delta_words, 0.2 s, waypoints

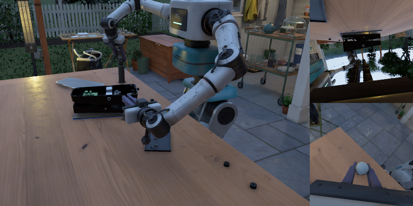R -209 369 1624, 21 87 44, 90 1 -44, 37. L -110 376 951, -46 0 89, -89 0 -46, 10. Base. Camera 1282, 0 38 92, 100 0 0

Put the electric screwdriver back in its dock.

R right 1 down 5 tipaway 0 close 10 L away 1 tipaway 0 open 1 B500500500
